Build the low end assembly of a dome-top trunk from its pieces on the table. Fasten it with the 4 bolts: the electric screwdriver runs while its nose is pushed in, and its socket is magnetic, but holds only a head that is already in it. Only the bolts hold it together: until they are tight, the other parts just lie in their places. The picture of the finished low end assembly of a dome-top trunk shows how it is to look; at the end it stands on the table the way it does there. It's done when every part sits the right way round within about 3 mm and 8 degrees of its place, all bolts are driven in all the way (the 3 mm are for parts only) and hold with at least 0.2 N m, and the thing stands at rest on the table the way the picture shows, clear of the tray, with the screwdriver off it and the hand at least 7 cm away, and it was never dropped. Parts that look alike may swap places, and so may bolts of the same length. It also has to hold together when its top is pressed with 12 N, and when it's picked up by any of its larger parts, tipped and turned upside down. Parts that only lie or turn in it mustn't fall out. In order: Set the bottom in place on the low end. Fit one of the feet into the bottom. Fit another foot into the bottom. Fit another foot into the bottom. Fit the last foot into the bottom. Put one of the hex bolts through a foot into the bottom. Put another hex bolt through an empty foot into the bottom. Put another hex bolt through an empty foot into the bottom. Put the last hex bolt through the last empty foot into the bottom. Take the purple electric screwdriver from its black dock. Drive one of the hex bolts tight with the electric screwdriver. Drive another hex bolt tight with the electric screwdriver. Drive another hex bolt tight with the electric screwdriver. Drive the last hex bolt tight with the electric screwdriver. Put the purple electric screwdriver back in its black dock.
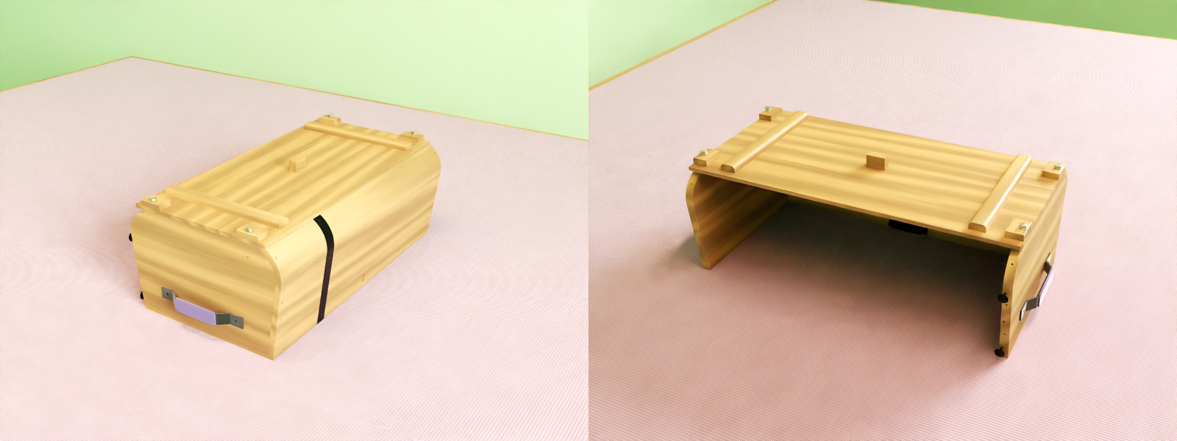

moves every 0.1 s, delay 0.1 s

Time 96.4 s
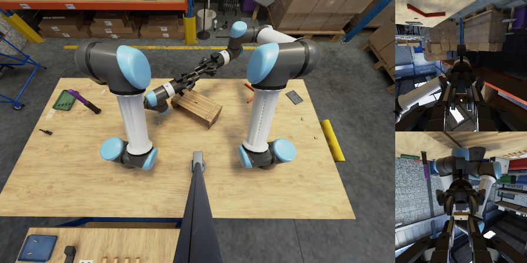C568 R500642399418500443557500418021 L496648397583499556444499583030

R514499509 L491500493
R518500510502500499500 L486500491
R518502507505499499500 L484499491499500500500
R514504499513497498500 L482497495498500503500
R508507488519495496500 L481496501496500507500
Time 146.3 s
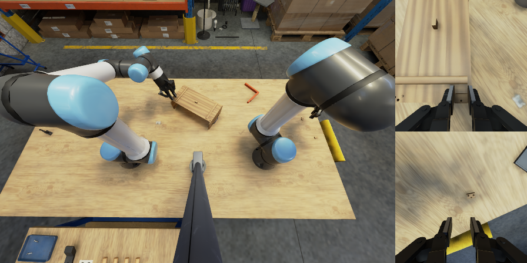C568 R682684352517598488557500582030 L460678381542587474445502416021

hold
hold
hold
L500502500
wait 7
L500502500500500500515
L499501500500500500509
L499500500
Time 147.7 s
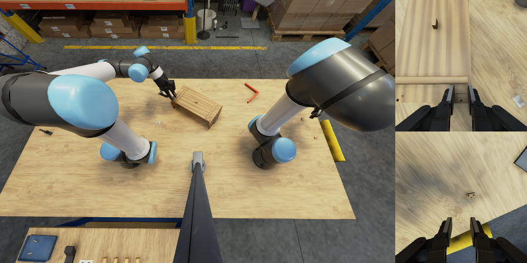C568 R682684352517598488557500582030 L460678381542587473445501416021

hold
hold
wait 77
R502501497499503500500 L500494499
R504501493498506500500 L500486499
R507502489497511499500 L500479500
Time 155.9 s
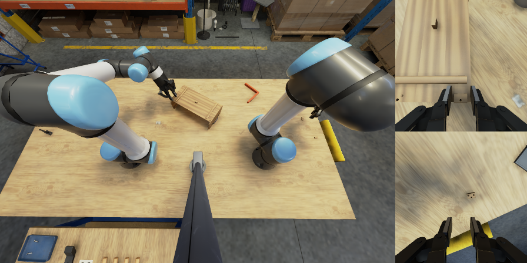C568 R682684351517598488559500581030 L460677381542587473445501416030

R509503486496515499500 L498477501500500501500
R511504483494518499500 L490477501502500503500
R512503480493520498500 L478479500503500506500
R512503477492521496500 L468479500505500508500
R513503476491522495500 L461479501507500511500
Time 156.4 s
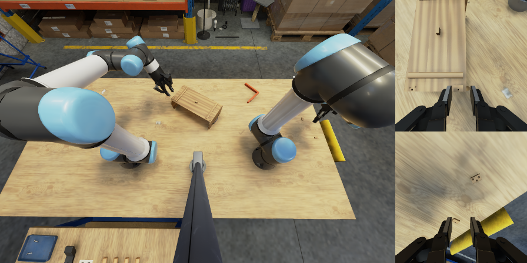C568 R688686343513596475580505560030 L455665381539589477445502416030

R513504477491522495500 L457481501507500513500
R513505477491521494500 L455482501508500514500
R512508478491519494500 L455482501508500514500
R512511480492516494500 L456483500508501513500
R509516485495511496500 L460485499507501512500
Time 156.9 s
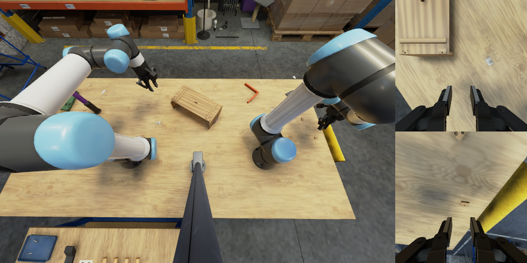C568 R694688330508589456597503524030 L432655382518598490446502416030

R504520492498505498500 L466487499506500511500
R502519497 L475490500505500509500
R501514499 L483494501503500506500
R501508500 L490497501501500504500
hold
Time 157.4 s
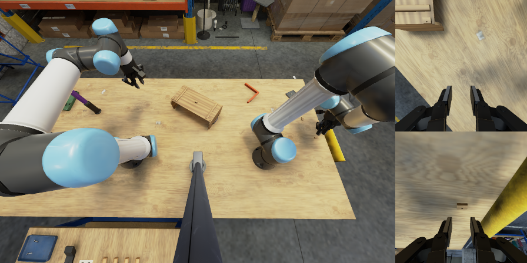C568 R697697326507587451599500513030 L416648381502600501445502416030

hold
hold
hold
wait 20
R500501499
R500503498
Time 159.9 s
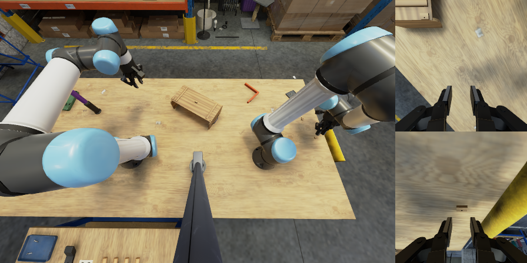C568 R697698326507587451599500514030 L415648382501600501445501416030

R501505497
R501505497
R501504497
R501504497
R501505496
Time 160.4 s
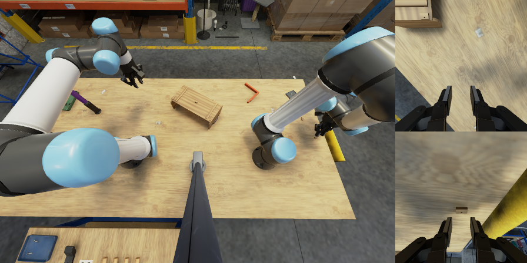C568 R698700324507587451599500514030 L415648382501600501445501416030

R500505496
R501504497
R501504498
R500504498
R500504498
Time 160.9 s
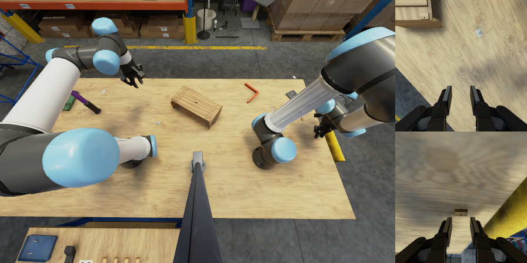C568 R698703323507587451599500514030 L415648382501600501445501416030

R500504498
R500504499
R500503499
R500502499
R501502500
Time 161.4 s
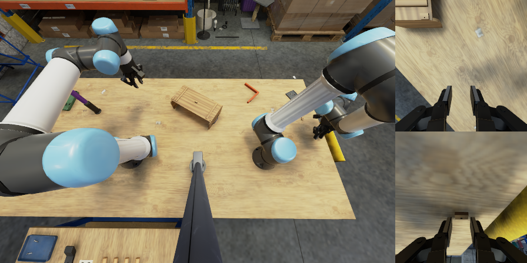C568 R698705322507587451599500514030 L415648382501600501445501416030

R501502500
R500502500
R500502500
R500502500
R500503500
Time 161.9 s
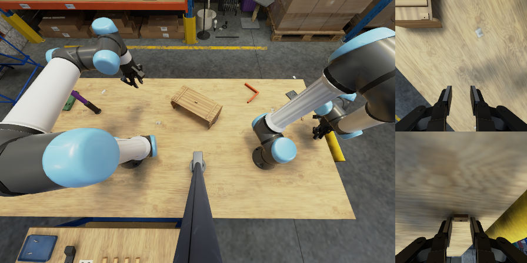C568 R698706322507587451599500514030 L415648382501600501445501416030

hold
R500500500
hold
hold
hold
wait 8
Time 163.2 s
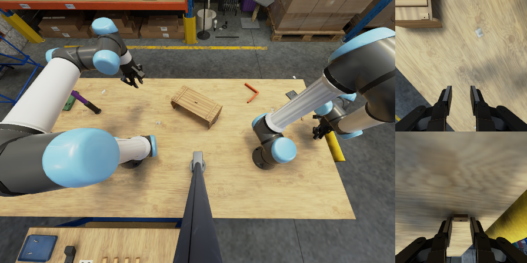C568 R698706322507587451599500514030 L415648382501600501445501416030

hold
hold
hold
hold
hold
R500500500500500500470
hold
R500501500
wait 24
R500496500
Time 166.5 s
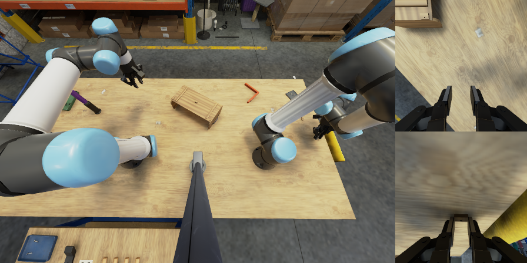C568 R698706322507587451599500514021 L415648382501600501445501416030

R500487500
R500478500
R498474500
R493475505500499501500
R485479512500498501500
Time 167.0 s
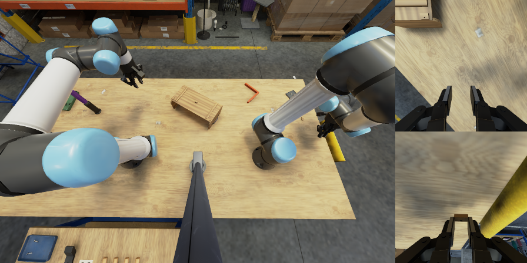C568 R698696322507587451599500514021 L415648382501600501445501416030

R477484519500496500500
R471487524501495500500
R467490526501495501500
R465491527501495501500
R464492528501494501500
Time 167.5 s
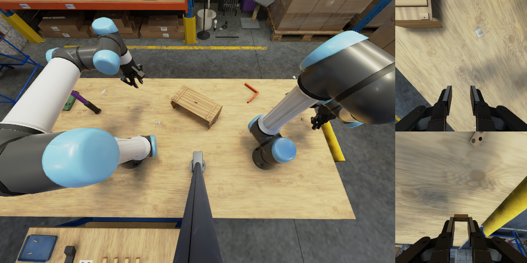C568 R683689334511588453597500523021 L415648382500600501445501416030

R462491529501494502500
R462492531501494502500
R462493533501494501500
R460495532501494501500
R459495529502494501500
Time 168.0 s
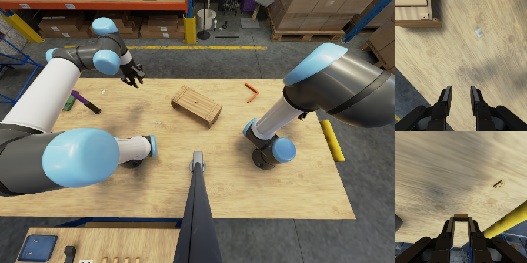C568 R662684351516588456594500534021 L415648382500600501445501416030

R459494528502494501500
R459492528501494501500
R458492528500494501500
R456492528501493501500
R454491524501493501500
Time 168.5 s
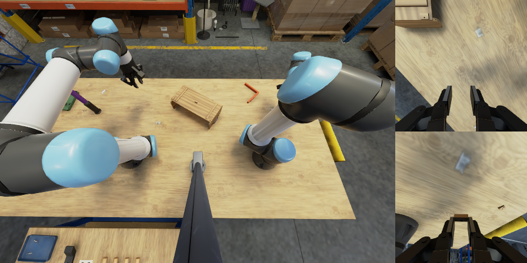C568 R640680366522589459589499546021 L415648382500600501445501416030

R453489520500493501500
R452490514500494501500
R451492509500494501500
R450492505500493501500
R450492501500493501500
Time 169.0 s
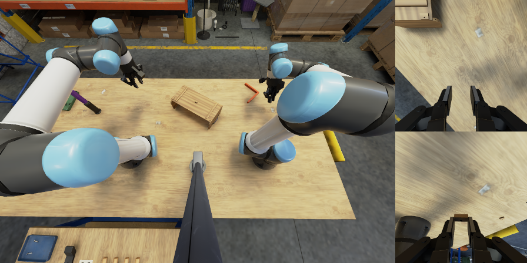C568 R613675374527589463582499557021 L415648382500600501445501416030

R450492499500494501500
R450494497500494501500
R450494497499494501500
R449493497499493501500
R449493498499494500500
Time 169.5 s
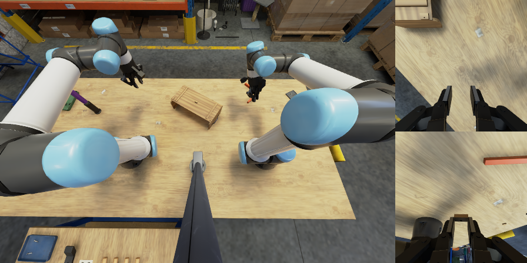C568 R586670373532589466574499567021 L415648382500600501445501416030

R449492498500494500500
R450492497499494501500
R449493496499494501500
R449494496499494500500
R451494497499494500500
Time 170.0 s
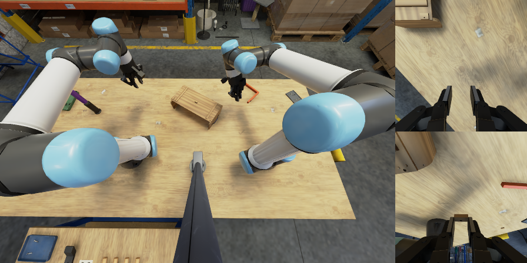C568 R558666371537588470565499576021 L415648382500600501445501416030

R453494497498494500500
R456496498499495500500
R460499498499495500500
R466503498499496500500
R475508498499497500500
